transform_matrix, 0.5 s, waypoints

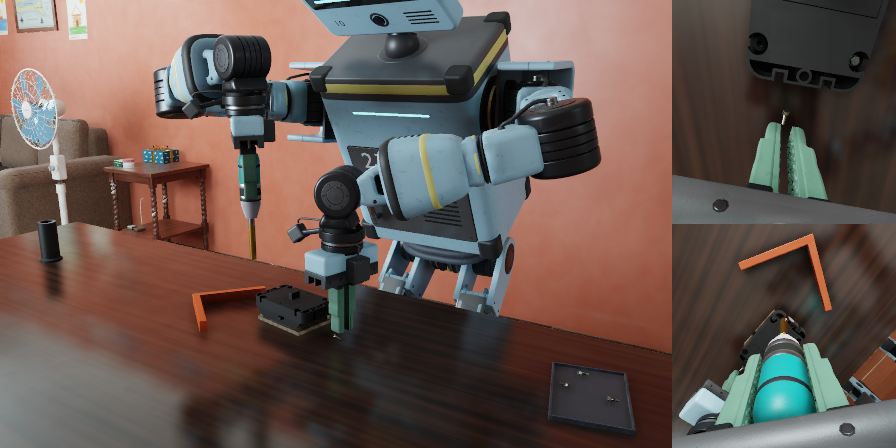R 500 -76 222, -1 1 -100, -70 -71 0, 35. L 502 108 30, 0 0 -100, -98 22 0, 8. Base. Camera 1237 604 414, -80 -55 -25, -57 82 -1
right matrix: 0.714 -0.700 -0.014 0.500 -0.700 -0.714 0.012 -0.076 -0.018 0.001 -1.000 0.222; gripper: 0.035
left matrix: -0.218 -0.976 0.002 0.502 -0.976 0.218 -0.002 0.108 0.001 -0.002 -1.000 0.030; gripper: 0.008
base: 0.000 0.000 0.000

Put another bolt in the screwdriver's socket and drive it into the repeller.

right matrix: 0.714 -0.700 -0.013 0.500 -0.700 -0.714 0.012 -0.076 -0.018 0.001 -1.000 0.223; gripper: 0.000
left matrix: -0.225 -0.974 0.002 0.503 -0.974 0.225 -0.002 0.108 0.001 -0.002 -1.000 0.011; gripper: 0.009
